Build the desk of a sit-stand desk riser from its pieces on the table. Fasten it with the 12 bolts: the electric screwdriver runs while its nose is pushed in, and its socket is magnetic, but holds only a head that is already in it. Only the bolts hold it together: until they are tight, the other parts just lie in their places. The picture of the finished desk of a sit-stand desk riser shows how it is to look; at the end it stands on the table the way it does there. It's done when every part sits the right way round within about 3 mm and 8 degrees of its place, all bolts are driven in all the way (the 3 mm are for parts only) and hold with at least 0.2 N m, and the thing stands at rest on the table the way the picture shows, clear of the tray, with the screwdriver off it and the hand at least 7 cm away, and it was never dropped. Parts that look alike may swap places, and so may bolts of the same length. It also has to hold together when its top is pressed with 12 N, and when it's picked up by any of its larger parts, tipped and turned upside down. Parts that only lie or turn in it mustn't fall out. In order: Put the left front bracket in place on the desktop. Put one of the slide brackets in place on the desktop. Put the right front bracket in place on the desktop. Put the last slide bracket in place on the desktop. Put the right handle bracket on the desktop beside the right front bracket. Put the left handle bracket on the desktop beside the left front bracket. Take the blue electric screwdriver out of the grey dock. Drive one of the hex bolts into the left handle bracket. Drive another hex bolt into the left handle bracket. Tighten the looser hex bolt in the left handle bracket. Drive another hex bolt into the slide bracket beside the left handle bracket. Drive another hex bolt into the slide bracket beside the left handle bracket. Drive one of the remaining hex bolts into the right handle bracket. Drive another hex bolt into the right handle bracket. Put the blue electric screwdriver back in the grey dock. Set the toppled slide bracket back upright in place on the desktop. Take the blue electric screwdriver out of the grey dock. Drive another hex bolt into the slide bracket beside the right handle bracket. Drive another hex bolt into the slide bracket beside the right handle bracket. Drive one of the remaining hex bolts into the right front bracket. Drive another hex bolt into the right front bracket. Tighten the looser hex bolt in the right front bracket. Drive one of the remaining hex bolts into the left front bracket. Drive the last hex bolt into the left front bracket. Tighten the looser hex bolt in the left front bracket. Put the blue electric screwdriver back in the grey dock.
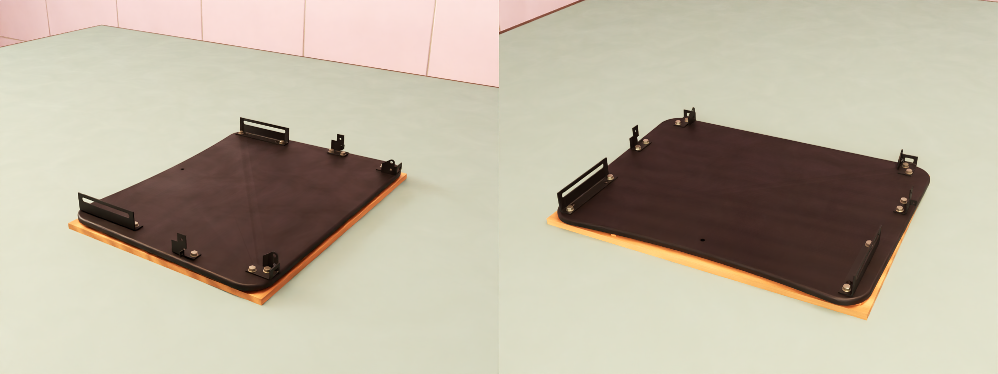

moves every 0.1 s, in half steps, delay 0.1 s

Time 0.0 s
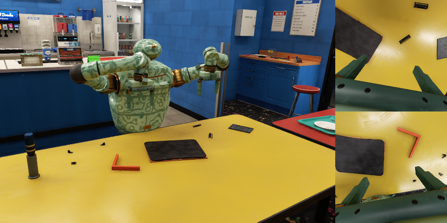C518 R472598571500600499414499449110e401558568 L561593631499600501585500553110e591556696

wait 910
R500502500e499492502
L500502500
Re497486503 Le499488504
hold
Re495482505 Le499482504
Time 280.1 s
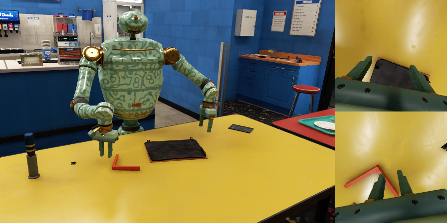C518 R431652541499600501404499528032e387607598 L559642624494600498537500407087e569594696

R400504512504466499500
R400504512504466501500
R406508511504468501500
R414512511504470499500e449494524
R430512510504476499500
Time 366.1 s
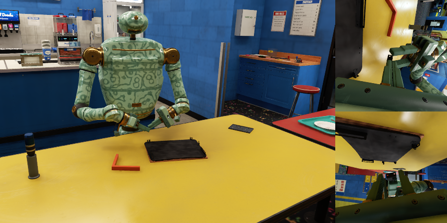C518 R479637592580552532451523584034e382621622 L482634595420549467449414495000e529622683

R477486492
R463484485499500502500
R447482479496498507500
R431490475490498515500 L498502499503500495500
R417502468484496525500e443470474 L496506499508502490500e500498485
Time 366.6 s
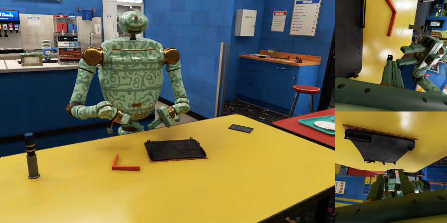C518 R469633588577556531450523583034e375618620 L482634595420550467449414495000e529622683

R409510462480494532500 L494512500514504482500
R404512458477494537500 L493518498521506470500
R402516458475494540500e448456468 L493524496527508462500
R402518458475492540500 L493526496530508457500
R402520460478492541500e461460477 L491526496532508456500
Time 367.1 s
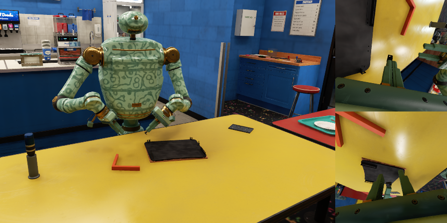C518 R442637577553582519439522576034e359608612 L480639594434573483428432484000e532619672

R402520458480492541500 L491524496529508455500
R402518458480490541500 L489524497529508455500
R400516461480490543500e472466489 L489526499529506455500e470460419
R405516463480492541500 L491524498525506456500
R410516464482492540500 L491522498523506456500
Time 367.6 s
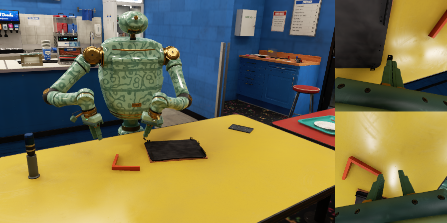C518 R415641566517598504426510567034e349597607 L477646593471595511406474476000e530608649

R428510470486492533500 L493518498520506466500
R451506480491496521500 L495510497513504478500
R475504492495498512500 L498504501507502488500
R491500498
hold
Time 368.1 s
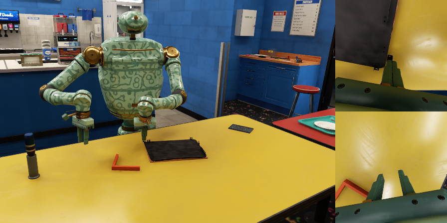C518 R401643560496600494422500562034e345593606 L476649593495597525402500478000e521600636

hold
R501500502 L500500500
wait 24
L502502501
L509508502499500498500
L515516500
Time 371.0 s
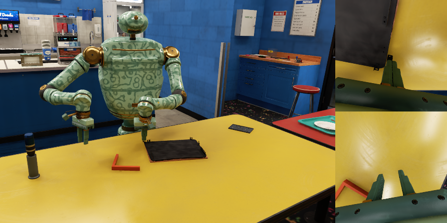C518 R401643560496600494422500562034e345592606 L476649593494597524402500478000e521600637

L519524501
L518526504
L511524503
L506516500
L502512501
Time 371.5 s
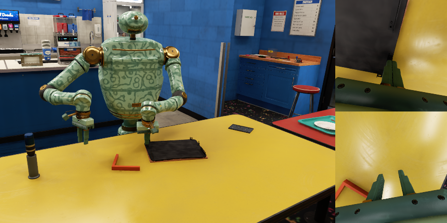C518 R401643560496600494422500562034e345592606 L480655593495597524402501478000e522603639

L501508502
L500504500
hold
hold
hold
hold
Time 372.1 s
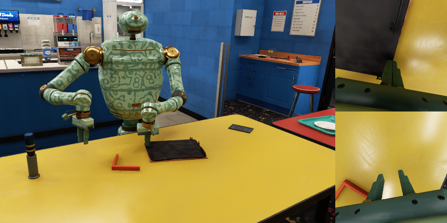C518 R401643560496600494422500562034e345592606 L480657593495597524402501478000e521603639

hold
hold
hold
hold
hold
hold
hold
hold
hold
hold
hold
hold
hold
hold
L502502499
L502500499
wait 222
L500500500500500500514
L500500500500500500509
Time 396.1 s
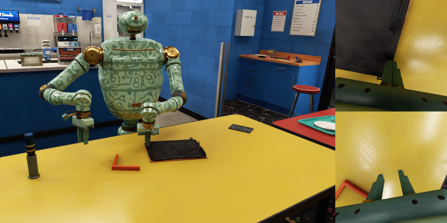C518 R401643560496600494422500562034e345592606 L480657593495597524402501478000e521603639

hold
hold
R500494500e502504501 L501498502
R501482502 L504498501
R501464502
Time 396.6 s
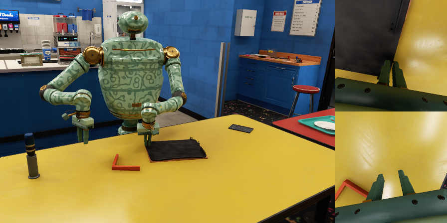C518 R401642560496600494422500562034e346593606 L480657593495597524402501478008e521603639

R498440501
R500422500 L501500502
R500414500
R497414497e493450473
R490416492 L498498501
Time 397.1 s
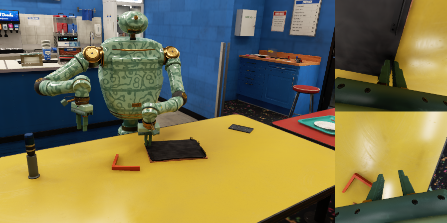C518 R401624559495600494422500562034e343583601 L481657593495597524402501478008e522603640

R481420482502498499500 L496496499
R469426469502496499500 L498494499
R455436456502494499500 L499486496
R446448444504494499500 L499474496
R440462437504494499540 L504462499
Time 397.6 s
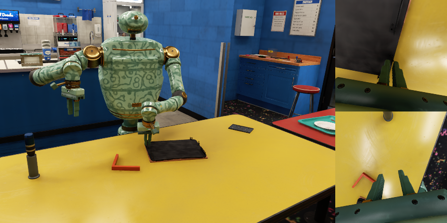C518 R392604551496600495420500560034e339569597 L480654592495597524402501478008e522602639

R437482434502494499500 L516456500498500499500
R434494433502492499500 L538460509494500500500e546496510
R432500433502492499500 L564472524489498499500
R432508433500492500500 L584486535485500498500
R434518433500494500500e524510481 L597492536484500496500
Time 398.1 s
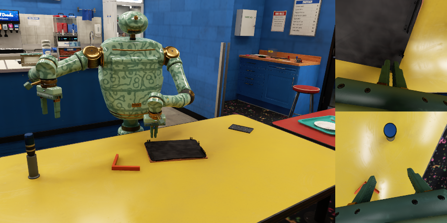C518 R374600532498600499416499554074e341568594 L491645595496598517403500477008e533600641

R437532436500494500500 L602496539484500496500
R443544441500494500500 L600496541484500496500e568510585
R457544456500496500500 L600496541482500494500
R474530472499496502500 L598498542482500494500
R486516485 L596498542482500496500
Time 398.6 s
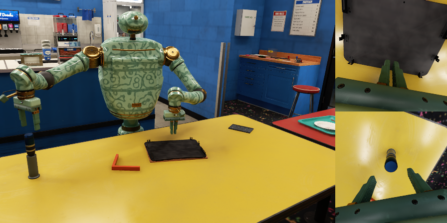C518 R360610517501600501413500550074e350572588 L518644606500600500403500478008e553603663

R494506493 L598498542482500496500e543490600
L600498539484500494500
L599498538484500494500
L597498538482500496500
R501500502500500500500 L598496540482500496500e530454597
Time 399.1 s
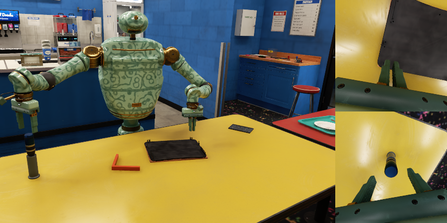C518 R359611516499600500413500549074e352572587 L545643617504599483403500477008e566598690

L584494533486500495500
L556498522491500496500
L530500511493500498500
L511500503
hold
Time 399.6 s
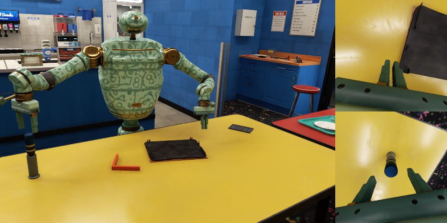C518 R359611516499600500413500549074e352572587 L561642623506596473403500478008e572588707

hold
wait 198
R500500500
R498508501
R498520501
R500538500
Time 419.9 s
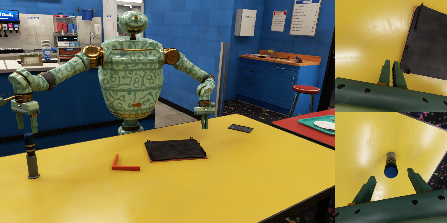C518 R359612516499600500413499549074e352573587 L561643623506596473403500478008e572588708

R499554498
R501566498
R501566498
R500554500
R500538500
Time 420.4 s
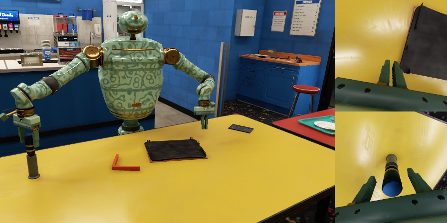C518 R359628515499600500413499549074e354578588 L561643623506596473403500478008e572588708

R499524502
R499512502
hold
hold
R500498500500500500460
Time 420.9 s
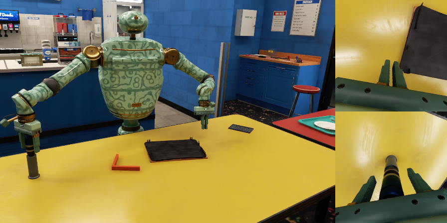C518 R359633515499600500413500549074e355581589 L561643623506596473403500478008e572588708

R500498500500500500460
R501500502500500500460
R499500502500500500462
hold
hold
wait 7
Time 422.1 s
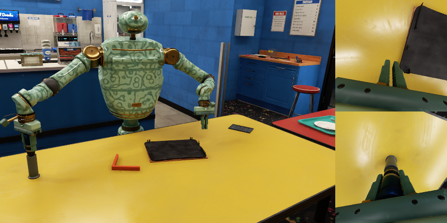C518 R359633515499600499413500549036e355580589 L561643623506596473403500478008e572588708

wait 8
R501498502
R501492502
R501480502 L501498502
R501456502
R501436502
R501420502
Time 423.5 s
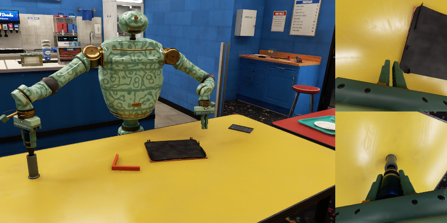C518 R359627516499600500413499549036e354579589 L561642623506596473403500478008e572588708

R501410502
R502406501
R501414498
R499438498
R498462501
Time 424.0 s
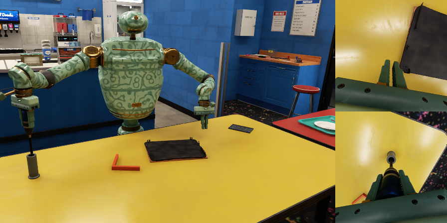C518 R359605515499600500413500549036e352570587 L561642623506596473403500478008e572588708

R500480500
R500492500
hold
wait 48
B499502500
B497507500
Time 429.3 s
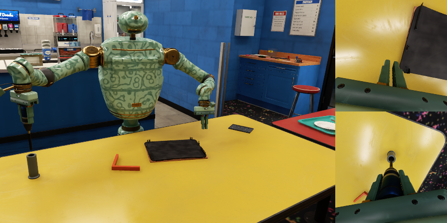C518 R359602515499600500413499549036e352567586 L561642623506596473403500478008e572588708

B493514501
B489523501
B485530501
B482535501
B480539502
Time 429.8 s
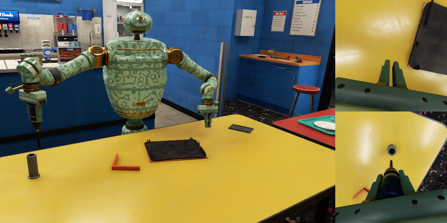C518 R367602523499600500413499549036e359567593 L569642631506596473403500477008e579588716

B480542502
B479543502
B479542502
B481539501
B483534501
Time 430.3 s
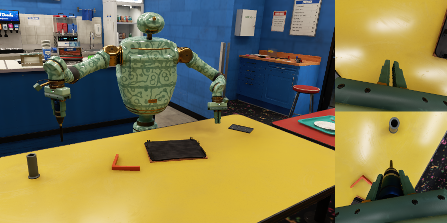C518 R385602541499600500412499548036e377567612 L586643651506596473403500477008e596588736

B486529501
B489522501
B493514501
hold
hold
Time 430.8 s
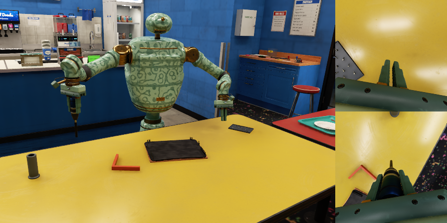C518 R396601553499600500412499548036e387567623 L597643663506596473403500476008e606588748

hold
hold
hold
hold
hold
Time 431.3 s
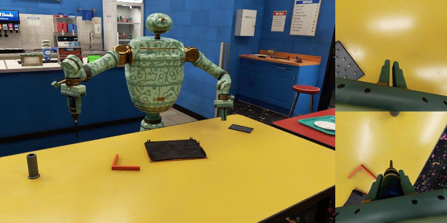C518 R396602553499600500412499548036e388567623 L597642663507596473403500476008e606588748

hold
hold
hold
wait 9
L501500502500496500500
L503502505499486504500
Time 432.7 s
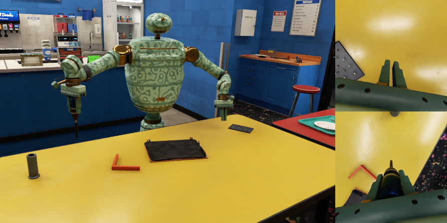C518 R396602553499600500412499548036e388567623 L597642663507596473403500476008e606588748

L506504509500470508500
L511508511499452511500
L514510515497438513500
L517510518498430515500e493506514
L517510518498428515500
